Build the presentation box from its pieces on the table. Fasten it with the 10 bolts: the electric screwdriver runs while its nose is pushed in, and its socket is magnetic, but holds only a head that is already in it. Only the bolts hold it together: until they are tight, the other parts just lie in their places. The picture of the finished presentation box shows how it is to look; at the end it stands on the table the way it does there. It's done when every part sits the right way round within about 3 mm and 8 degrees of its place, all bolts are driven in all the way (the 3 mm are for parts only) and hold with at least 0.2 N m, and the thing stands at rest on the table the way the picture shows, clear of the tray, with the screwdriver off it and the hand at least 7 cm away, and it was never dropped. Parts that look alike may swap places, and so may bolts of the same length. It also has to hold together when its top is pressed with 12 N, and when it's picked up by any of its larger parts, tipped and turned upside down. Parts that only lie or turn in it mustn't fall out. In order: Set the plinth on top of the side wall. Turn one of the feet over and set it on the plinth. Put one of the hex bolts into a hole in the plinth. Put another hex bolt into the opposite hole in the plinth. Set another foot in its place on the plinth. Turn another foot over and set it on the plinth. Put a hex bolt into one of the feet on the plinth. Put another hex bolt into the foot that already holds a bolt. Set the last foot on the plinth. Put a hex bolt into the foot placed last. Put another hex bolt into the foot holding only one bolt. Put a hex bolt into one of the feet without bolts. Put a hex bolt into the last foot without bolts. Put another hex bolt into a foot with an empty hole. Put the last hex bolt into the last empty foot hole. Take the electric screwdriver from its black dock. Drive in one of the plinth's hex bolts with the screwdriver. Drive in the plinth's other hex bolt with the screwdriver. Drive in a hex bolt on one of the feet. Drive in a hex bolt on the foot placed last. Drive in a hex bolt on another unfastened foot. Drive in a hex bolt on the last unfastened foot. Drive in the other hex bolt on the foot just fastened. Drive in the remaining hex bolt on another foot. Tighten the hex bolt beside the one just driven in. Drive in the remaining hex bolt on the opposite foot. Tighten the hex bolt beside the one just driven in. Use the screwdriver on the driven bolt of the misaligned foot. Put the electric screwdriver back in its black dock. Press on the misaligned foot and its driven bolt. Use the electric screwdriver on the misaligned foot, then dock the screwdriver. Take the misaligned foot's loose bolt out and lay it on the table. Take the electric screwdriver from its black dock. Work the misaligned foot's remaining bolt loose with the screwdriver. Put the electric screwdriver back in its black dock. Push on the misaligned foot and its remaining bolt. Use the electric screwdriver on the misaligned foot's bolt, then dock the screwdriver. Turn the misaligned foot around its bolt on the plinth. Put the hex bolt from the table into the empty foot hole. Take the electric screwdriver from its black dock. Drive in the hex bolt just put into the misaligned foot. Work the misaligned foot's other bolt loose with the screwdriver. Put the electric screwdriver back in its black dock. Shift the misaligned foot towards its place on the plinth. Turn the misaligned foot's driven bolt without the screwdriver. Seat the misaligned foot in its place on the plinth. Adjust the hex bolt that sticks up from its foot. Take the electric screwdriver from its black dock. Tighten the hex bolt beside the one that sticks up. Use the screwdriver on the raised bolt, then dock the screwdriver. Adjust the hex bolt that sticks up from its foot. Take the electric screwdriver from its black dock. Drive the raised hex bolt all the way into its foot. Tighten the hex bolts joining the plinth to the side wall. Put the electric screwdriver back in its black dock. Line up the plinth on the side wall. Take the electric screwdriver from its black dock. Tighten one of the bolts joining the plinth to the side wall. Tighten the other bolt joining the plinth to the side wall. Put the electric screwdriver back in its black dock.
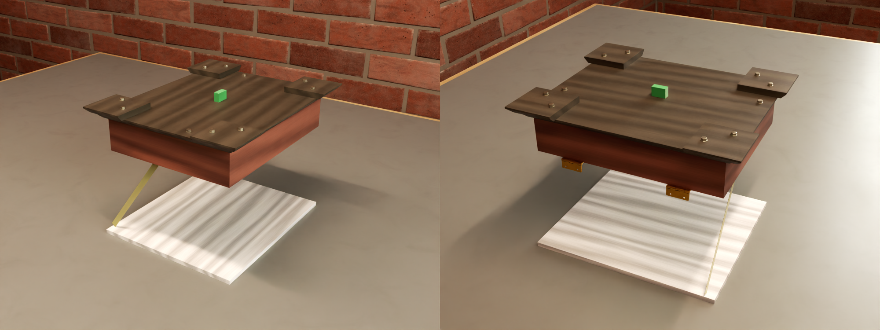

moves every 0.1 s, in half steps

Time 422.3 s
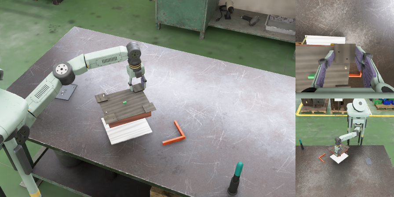C544 R480807600505600504591494542058e392759569

R500504498500500500500
hold
R502502500
hold
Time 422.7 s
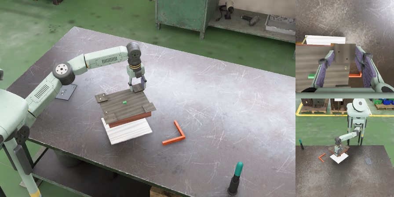C544 R480807600504600504591494542058e392759569

R502502498
R504502497
R502504498
R501504496
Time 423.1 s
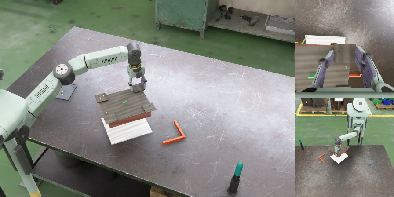C544 R480807599505600505591494542058e392759569

R499502496
hold
R499504496500502500500
R499504494500504500500
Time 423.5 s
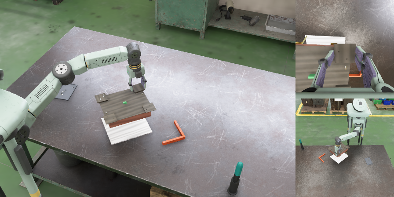C544 R480807599505600505591494541058e392758569

R499502494
R499502496498500500500
R500502500500498500500
R502502500
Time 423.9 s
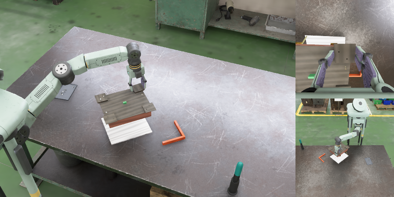C544 R480807599505600505591494541058e392758569

R502500500500498500500
R502498502
R502496502
hold
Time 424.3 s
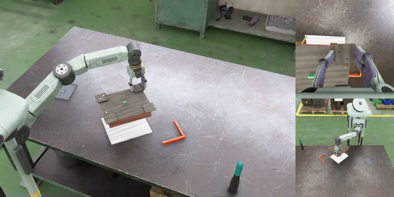C544 R481806599505600505591494542058e392759569

R500500500500502500500
R500504502
hold
R500504500
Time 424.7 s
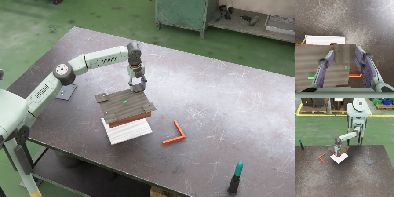C544 R481806599505600505591494541058e393759569

R500504500
R500504500500498500500
R500504502500496500500
hold
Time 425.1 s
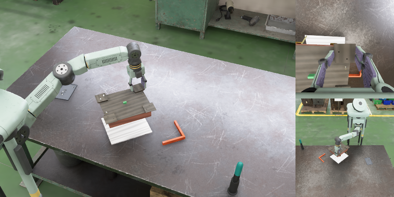C544 R480807599505600505591494542058e392759569

R500504500500502500500
R502502500500506500500
R502502502
R502504502500498500500
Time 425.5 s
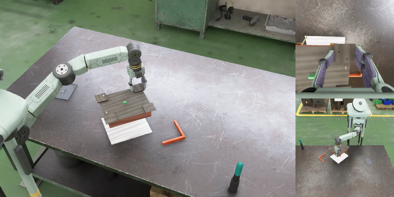C544 R481807599505600505592494540058e392759569

R500504502500494500500
hold
R502504502500500500500
R504504501500506500500
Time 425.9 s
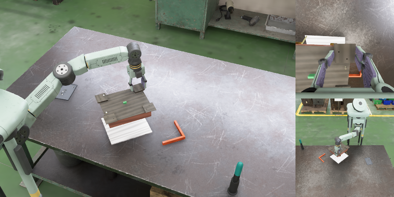C544 R481807599504600505591494541058e393759569

hold
R502504500500498498500
R502504500500492498500
R500504500
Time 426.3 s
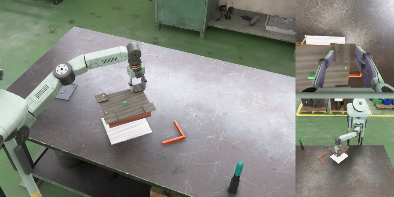C544 R480807599505600505591494542058e392759569

R502504500500496500500
hold
R502504500
R500504500500502498500
